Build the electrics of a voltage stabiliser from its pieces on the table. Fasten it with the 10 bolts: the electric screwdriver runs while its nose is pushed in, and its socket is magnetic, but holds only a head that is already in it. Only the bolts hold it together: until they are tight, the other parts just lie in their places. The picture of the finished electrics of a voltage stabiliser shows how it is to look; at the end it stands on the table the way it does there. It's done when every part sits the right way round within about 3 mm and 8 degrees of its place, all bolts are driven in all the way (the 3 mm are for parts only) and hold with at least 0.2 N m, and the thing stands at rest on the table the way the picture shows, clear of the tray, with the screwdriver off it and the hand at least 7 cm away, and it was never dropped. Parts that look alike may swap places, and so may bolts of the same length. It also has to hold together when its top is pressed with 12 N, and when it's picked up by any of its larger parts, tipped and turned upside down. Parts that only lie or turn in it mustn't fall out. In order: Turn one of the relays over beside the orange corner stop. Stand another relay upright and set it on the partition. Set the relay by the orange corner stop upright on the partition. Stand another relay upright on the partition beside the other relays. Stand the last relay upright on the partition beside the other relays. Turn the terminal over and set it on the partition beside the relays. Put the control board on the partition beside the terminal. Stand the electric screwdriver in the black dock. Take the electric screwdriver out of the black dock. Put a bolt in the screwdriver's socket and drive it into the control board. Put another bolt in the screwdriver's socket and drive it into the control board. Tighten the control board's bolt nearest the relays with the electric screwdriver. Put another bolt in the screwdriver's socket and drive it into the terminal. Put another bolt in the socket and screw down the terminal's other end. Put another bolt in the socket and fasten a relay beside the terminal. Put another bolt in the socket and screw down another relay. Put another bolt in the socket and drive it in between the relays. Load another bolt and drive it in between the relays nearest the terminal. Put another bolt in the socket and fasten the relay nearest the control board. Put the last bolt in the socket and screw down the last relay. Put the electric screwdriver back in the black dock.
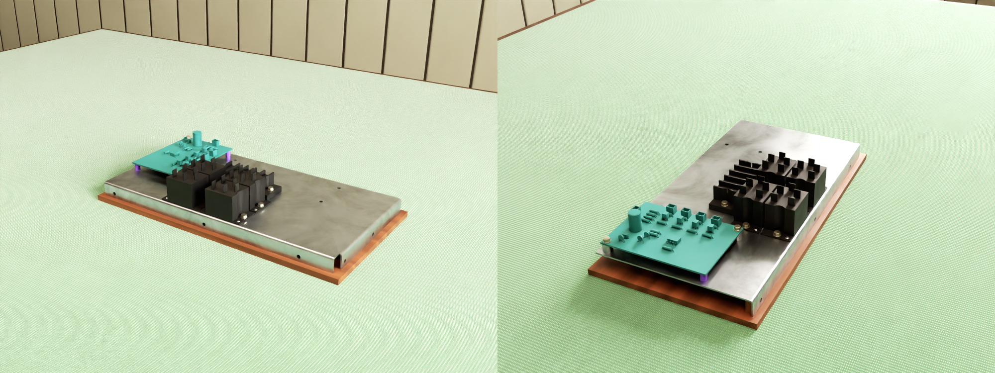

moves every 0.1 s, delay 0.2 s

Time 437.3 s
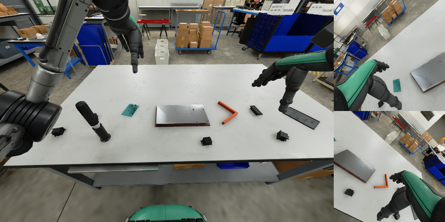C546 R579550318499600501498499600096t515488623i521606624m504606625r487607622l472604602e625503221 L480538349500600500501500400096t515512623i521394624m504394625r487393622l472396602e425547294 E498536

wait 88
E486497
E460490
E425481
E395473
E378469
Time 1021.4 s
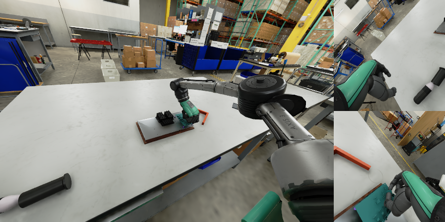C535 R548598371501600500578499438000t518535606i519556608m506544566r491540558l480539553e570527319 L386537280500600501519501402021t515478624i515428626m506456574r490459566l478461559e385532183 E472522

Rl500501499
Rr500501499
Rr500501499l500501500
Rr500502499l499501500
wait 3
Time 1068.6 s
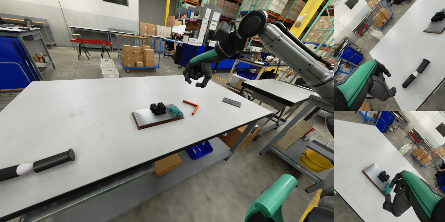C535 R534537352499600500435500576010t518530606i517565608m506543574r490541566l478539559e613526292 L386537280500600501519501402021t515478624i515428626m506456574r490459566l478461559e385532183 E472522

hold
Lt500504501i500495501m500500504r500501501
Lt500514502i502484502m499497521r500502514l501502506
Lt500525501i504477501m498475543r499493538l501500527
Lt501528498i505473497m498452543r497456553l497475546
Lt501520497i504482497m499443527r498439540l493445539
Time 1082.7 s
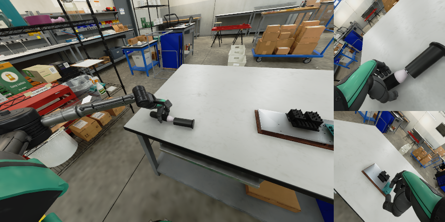C541 R620536281500600500520500598010t518530606i517565608m506543574r490541566l478539559e620525181 L489602361500600500455500411054t515488624i521418625m504418625r488418622l473416609e402546301 E526528

Lt500496500i500505500m500505500r500505500l500505500
Lt500496500i500505500r500505500l500505500
Lt499496500i500505500m500504500r500506500l500505500
Lt499496500i500505500m500504500r500506500l500505500
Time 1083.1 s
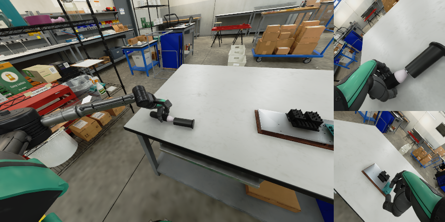C541 R620536281500600500520500598010t518530606i517565608m506543574r490541566l478539559e620525181 L489602361500600500454500411040t516481624i521426625m504426625r488425622l472424609e402546301 E526528

Lt500496500i500505500m500504500r500506500l500505500
Lt500501500i501500500m500504500r500506500l500505500
Lt500497499i500501500m499500500r500501499
Lt501480495i500509498m500503499r500504499
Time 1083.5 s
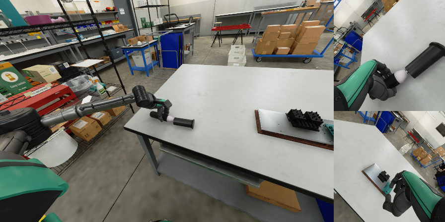C541 R620536281500600500520500598010t518530606i517565608m506543574r490541566l478539559e620525181 L489602361500600500454500411034t515479625i521431626m504430625r488431622l472430609e402546301 E526528

Lt503464488i499518495m500507497r500505498
Lt505458483i499522492m501511496r500506498
Lt505461483r501507498
Lt505460483i499523492m501512496l500502500
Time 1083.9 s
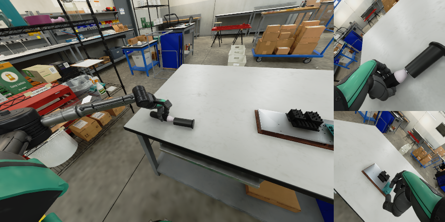C541 R620536281500600500520500598010t518530606i517565608m506543574r490541566l478539559e620525181 L489602361500600500454500411030t515476624i521431625m504430625r487431622l472433609e402546301 E526528

Lm500512496
Lr500507498
Ll501502500
hold
hold
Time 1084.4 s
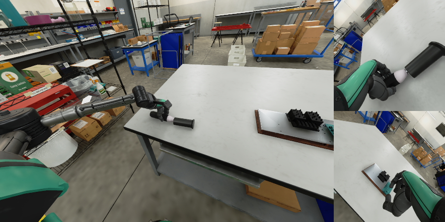C541 R620536281500600500520500598010t518530606i517565608m506543574r490541566l478539559e620525181 L489602361500600500454500411029t515476624i520432625m504431625r488432622l472434609e402546301 E526528

L500497500501499501500l500501500
L502492500502499504500
L504488500503500506500
L505486500504501506500l500499500
L505485500504501506500
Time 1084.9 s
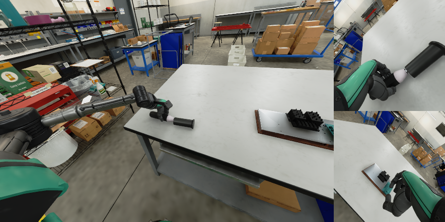C541 R620536281500600500520500598010t518530606i517565608m506543574r490541566l478539559e621525181 L489602361498600501454500411029t515475624i520432625m504431625r487432621l472435609e402546301 E526528

L506484500504501507500l499500500
L507482501505502507500l500502500
L509482501505502506500
L509482501505503506500t504460483l501501500e511495509
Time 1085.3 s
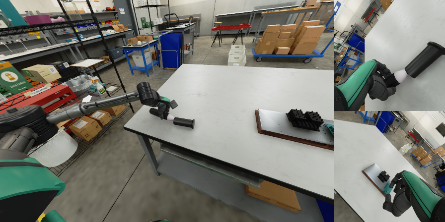C541 R620536281500600500520500598010t518530606i517565608m506543574r490541566l478539559e621525181 L490598361488599506453500412029t515476624i520432625m504432625r487432621l472434609e405546303 E526528

L510481500505503506500
L511481500505503507500
L511482500505504507500l500501500
L512483500505504506500t505460483
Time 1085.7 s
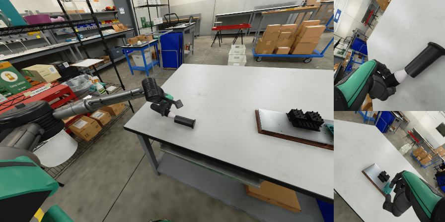C541 R620536281500600500520500598010t518530606i517565608m506543574r490541566l478539559e621525181 L493593361479597513449500414029t514475624i520432625m504431625r487432622l472435610e409545306 E526528

L512483499505504506500l499501500
L512483499505505506500l499500500
L513483499505505506500
L511485499504504504500
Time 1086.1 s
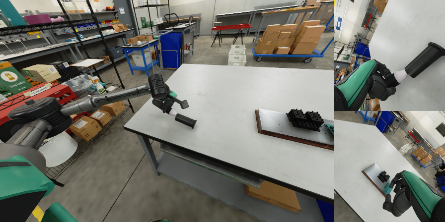C541 R620536281500600500520500598010t518530606i517565608m506543574r490541566l478539559e621525181 L495589362470593519445500417029t514475624i520432625m504431625r487432622l472435610e414545309 E526528

hold
L505493498502501500500
hold
hold
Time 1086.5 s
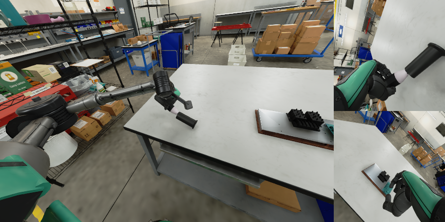C541 R620536281500600500520500598010t518530606i517565608m506543574r490541566l478539559e621525181 L498586363466591525440500420029t514475624i520432625m504431625r487432622l472434610e417544311 E526528

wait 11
Li501522492
hold
hold
Lr500506499
hold
hold
Lr501507498
hold
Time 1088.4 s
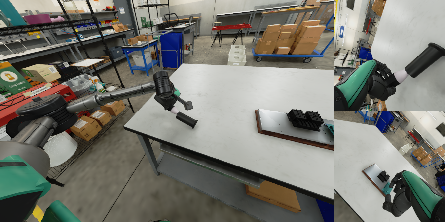C541 R620536281500600500520500598010t518530606i517565608m506543574r490541566l478539559e621525181 L498585363465590526440500420029t515475624i522432625m504431625r487432622l472434610e417544311 E526528

hold
hold
hold
hold
hold
hold
Lm501512495
hold
hold
hold
Lt505461483
hold
hold
hold
hold
Li498522492
hold
Ll500501499
hold
hold
Ll500502500
hold
hold
hold
Ll501500500
hold
Ll500501500
Lt505461483
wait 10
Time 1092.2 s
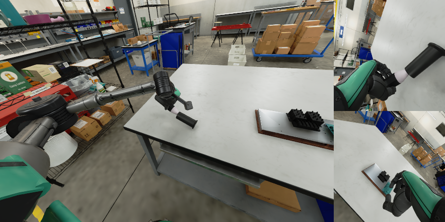C541 R620536281500600500520500598010t518530606i517565608m506543574r490541566l478539559e621525181 L498586363465590526440500420029t515475624i521432625m505431625r488432622l472435609e417544311 E526528

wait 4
Lt506461483
hold
hold
hold
L505492498501501501500
L509488498503503503500
L513485498505505504500t505461483m500512495
L515484498506506505500l501500500
L515485497506506505500
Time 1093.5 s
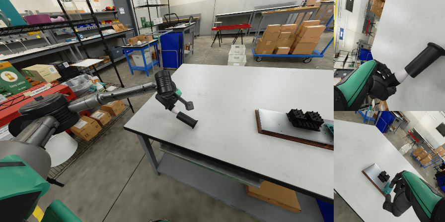C541 R620536281500600500520500598010t518530606i517565608m506543574r490541566l478539559e621525181 L499584363463588529438500422029t516475624i522432625m505432625r488432622l472436609e418544312 E526528

L514486497506506505500
L514487497506506505500l500501500
L514487496506506505500
L514487495506506505500
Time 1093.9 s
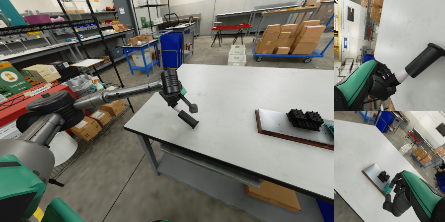C541 R620536281500600500520500598010t518530606i517565608m506543574r490541566l478539559e621525181 L503580363459583538432500427029t516475624i521432625m504432625r488432622l473435609e422543313 E526528

L514488495506506505500
L514489494506507505500
L514489493507507504500
L514490492507507504500
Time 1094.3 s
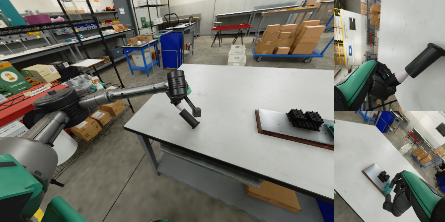C541 R620536281500600500520500598010t518530606i517565608m506543574r490541566l478539559e621525181 L507577362456577547426500432029t516475624i521432625m504432625r488432622l473435609e425543315 E526528

L514490492507506504500e508495504
L514491492506506504500
L513492492506507504500l499500500
L512492491507507504500t504461483
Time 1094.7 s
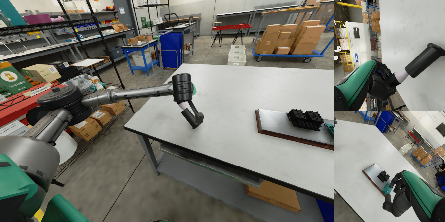C541 R620536281500600500520500598010t518530606i517565608m506543574r490541566l478539559e621524181 L512574361456568559420500440028t516475624i521432625m504432625r488432622l473435609e428541316 E526528

L511492490507506503500
L511492490507506503500
L511493490507507504500
L511494490507507504500
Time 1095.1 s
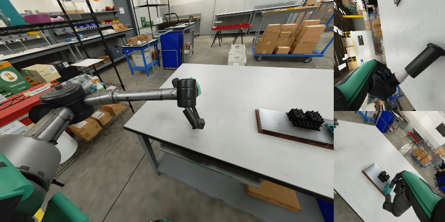C541 R620536280500600500520500598010t518530606i517565608m506543574r490541566l478539559e621525181 L515571358458559569415500447028t516475624i521432625m504432625r488432622l472435609e430540317 E526528

L510494489507506503500
L508495490505505502500
L505497494t504461484
L503498497501501500500
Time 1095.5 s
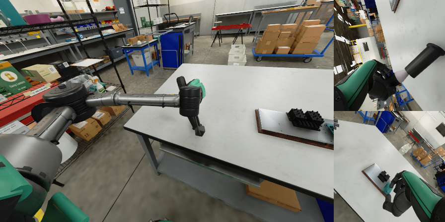C541 R620536280500600500520500598010t518530606i517565608m506543574r490541566l478539559e621525181 L519569355461550577411500455028t516475624i521432625m504432625r488432622l472435609e432540317 E526528

hold
hold
hold
hold
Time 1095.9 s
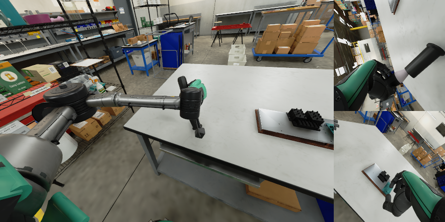C541 R620536280500600500520500598010t518530606i517565608m506543574r490541566l478539559e621525181 L519569355462549579410500456028t516475624i521432625m504432625r488432622l472435609e432540317 E526528

Lt503461484
Ll501500500
hold
hold
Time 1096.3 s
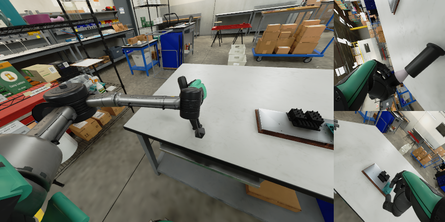C541 R620536280500600500520500598010t518530606i517565608m506543574r490541566l478539559e620525181 L519569355462549579410500456028t516475624i521432625m504432625r488432622l472435609e432540317 E526528

Ll500501500
hold
hold
hold
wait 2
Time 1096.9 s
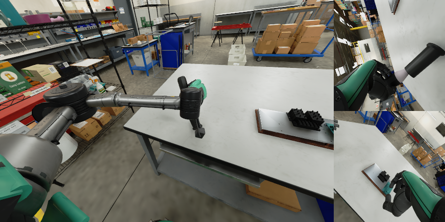C541 R620536280500600500520500598010t518530606i517565608m506543574r490541566l478539559e620525181 L519569355462549579410500456028t516475624i521432625m504432625r488433622l473435609e432540317 E526528

Lt502461484
hold
hold
hold
Ll499500500
Li499523492
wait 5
Lt501462484l501500500
hold
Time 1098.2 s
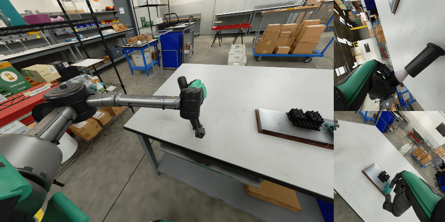C541 R620536280500600500520500598010t518530606i517565608m506543574r490541566l478539559e620525181 L519569355462549579410500456028t516475624i522432625m504432625r488433622l472435609e432540317 E526528

hold
Ll500501500
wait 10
Lt500462484
Ll499500500
hold
hold
hold
hold
Ll501500500
hold
hold
Ll500501500
hold
hold
hold
hold
hold
hold
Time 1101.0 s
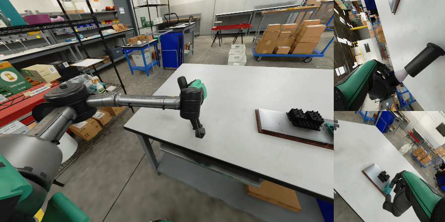C541 R620536280500600500520500598010t518530606i517565608m506543574r490541566l478539559e620525181 L519569355462549579410501456028t516475624i522432625m504432625r488433622l472436609e432540317 E526528

Lt499462484
Ll499500500
hold
Li498524491
hold
hold
Ll501500500
hold
hold
Ll500501500
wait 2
Ll499500500
L501497497501501500500
L504496493504503502500
L506495490506504503500
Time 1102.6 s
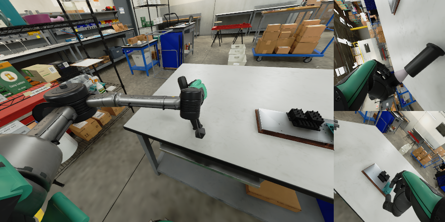C541 R620536280500600500520500598010t518530606i517565608m506543574r490541566l478539559e620525181 L520569354462549579410500457028t515475624i519432625m504432625r487433622l472436609e432540317 E526528

L507495488507505503500l500499500
L507496488507505503500
L506497488507505503500e505497501
L505498489507504503500l500502500
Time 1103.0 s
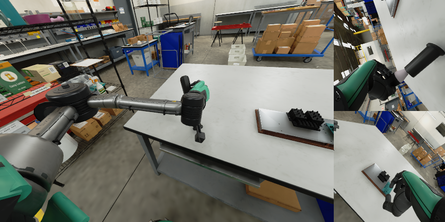C541 R620536280500600500520500598010t518530606i517565608m506543574r490541566l478539559e620525181 L521568352464543583408500461028t515475624i519432625m504432625r487433622l471435609e433540318 E526528

L505498489507504502500l501501500
L504498489507504502500
L504498489507503503500l501499500
L502500491507503503500t500463485i501524491
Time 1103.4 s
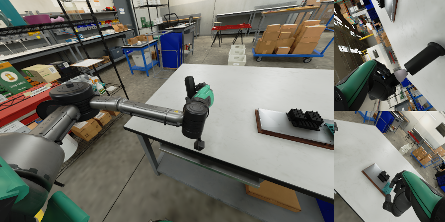C541 R620536281500600500520500598010t518530606i517565608m506543574r490541566l478539559e620525181 L524567348469532589406500467028t515475624i519432625m504432625r487433622l472435609e435540318 E526528

L501500492507502502500l500501500
L500500492508502502500t499463485
L500501491508502503500
L500501491507501503500l500499500
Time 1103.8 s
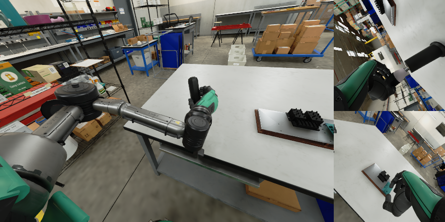C541 R620536281499600500520500598010t518530606i517565608m506543574r490541566l478539559e620525181 L526566343474521594404501473028t515475624i521431625m504432625r488433622l473435609e437541319 E526528

L500501491507501503500
L501501490507501503500
L502502489508501502500l500501500
L502501491507500502500
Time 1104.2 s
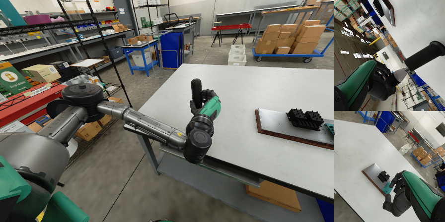C541 R620536281499600500520500598010t518530606i517565608m506543574r490541566l478539559e620525181 L527566339475511596403501475028t515475624i521431625m504432625r488433622l473435609e440542319 E526528

L501500495
hold
Ll500499500
hold
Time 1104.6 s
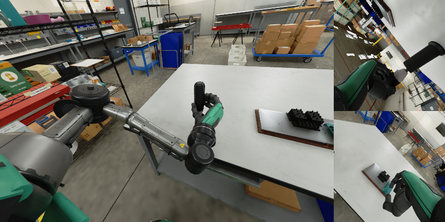C541 R620536281500600500520500598010t518530606i517565608m506543574r490541566l478539559e620525181 L528567335476501597403500476028t515475624i521432625m504432625r488433622l473436609e443544319 E526528

hold
hold
Ll500501500
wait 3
Ll500499500
hold
hold
Ll500501500
hold
hold
Ll499499500
hold
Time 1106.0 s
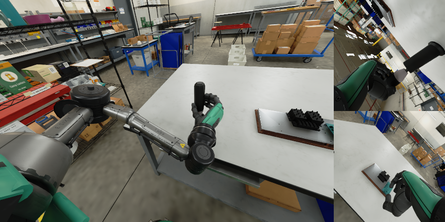C541 R620536281500600500520500598010t518530606i517565608m506543574r490541566l478539559e620525181 L528567335476501597403500476028t515475624i521432625m504432625r488433622l472435609e444544319 E526528

hold
hold
Ll500501500
hold
hold
Lm500512495l500499500
hold
hold
Lt500463485l500501500
hold
hold
hold
Ll500499500
hold
hold
Lm501512495
Ll500501500
hold
hold
hold
Lr501505499l500499500
hold
hold
Ll500501500
hold
hold
Ll500499500
hold
hold
Ll500501500
hold
hold
hold
Ll500499500
hold
hold
hold
Ll500501500
hold
hold
hold
Ll500499500
hold
hold
Ll500501500
hold
hold
Ll499499500
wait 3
Ll500501500
L501499500500500502500
L503500500500500503500t501463485r500506499
L505500500500500504500l500499500e506495501
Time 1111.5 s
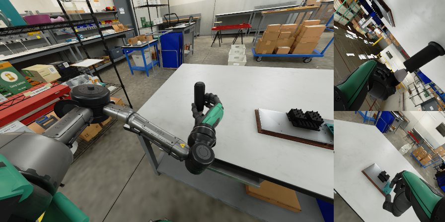C541 R620536281500600500520500598010t518530606i517565608m506543574r490541566l478539559e620525181 L528567335476501597403500476028t515475624i521432625m504432625r488433622l472435609e444544319 E526528

L506500500500500504500
hold
L502499499500501501500l500501500
Lr500507498
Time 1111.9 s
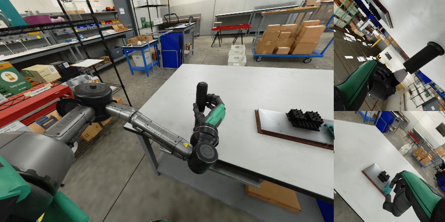C541 R620536281500600500520500598010t518530606i517565608m506543574r490541566l478539559e620525181 L530568336476499597403495476028t515475624i521432625m504432625r488433622l472435609e446543320 E526528

L500499499500500500500
hold
Lr500506498l500499500
L499498500
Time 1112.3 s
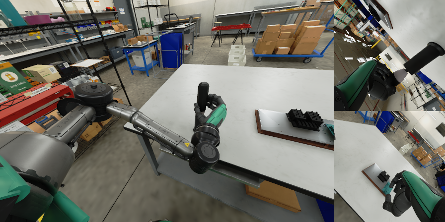C541 R620536281500600500520500598010t518530606i517565608m506543574r490541566l478539559e620525181 L531568336476499597403494476028t515475624i521432625m504432625r488433622l473436609e446543320 E526528

hold
hold
Ll500501500
L500500500
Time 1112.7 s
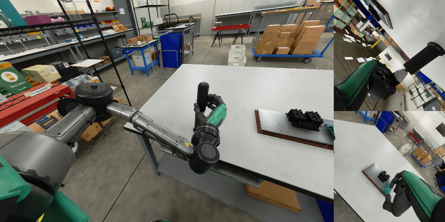C541 R620536281500600500520500598010t518530606i517565608m506543574r490541566l478539559e620525181 L531568336476499597403494476028t515475624i521432625m504432625r488433622l473435609e446543320 E526528

L500502500
L500503499
L500503499l500499500
L500503499
L500503499
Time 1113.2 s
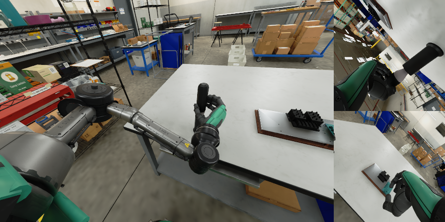C541 R620536281500600500520500598010t518530606i517565608m506543574r490541566l478539559e620525181 L531569336476499597403494476028t515475624i521432625m504432625r488433622l473436609e446543320 E526528

L500503499l500501500
L500503499
L500503499
L500503499l500499500
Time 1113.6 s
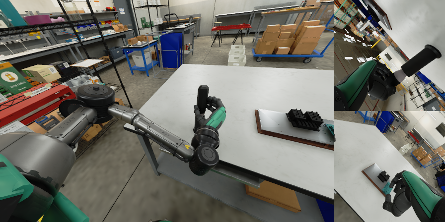C541 R620536281500600500520500598010t518530606i517565608m506543574r490541566l478539559e620525181 L531570336476499597403494476028t515475624i521432625m504432625r488433622l473435609e447544319 E526528

L500502499
L500499499r501505499
Ll500501500
hold
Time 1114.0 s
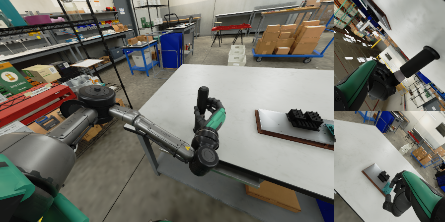C541 R620536281500600500520500598010t518530606i517565608m506543574r490541566l478539559e620525181 L531572336476499597403495476028t515475624i521432625m504432625r488433621l473435609e447545320 E526528

Lr500505499
hold
Ll500499500
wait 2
Ll500501500
hold
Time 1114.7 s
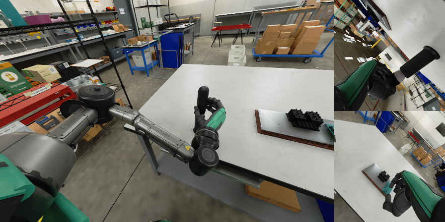C541 R620536281500600500520500598010t518530606i517565608m506543574r490541566l478539559e620525181 L531571336476499597403494476028t515475624i521432625m504432625r488433622l473436609e447545319 E526528

hold
hold
Ll500499500
hold
hold
Ll500501500
hold
hold
hold
Ll500499500
hold
hold
Ll500501500
hold
hold
Ll499500500
hold
Ll500499500
hold
hold
hold
Ll500501500
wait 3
Ll500499500
hold
hold
Ll500501500
hold
hold
Ll499500500
hold
Ll500499500
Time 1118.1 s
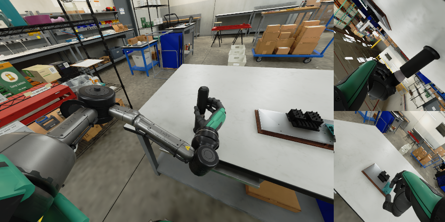C541 R620536281500600500520500598010t518530606i517565608m506543574r490541566l478539559e620525181 L531571336476499597403494476028t515475624i521432625m504432625r488433622l472436609e447545319 E526528

hold
hold
Ll500501500
hold
Lt500463486
Ll500499500
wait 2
L499499499t501463485l500501500
hold
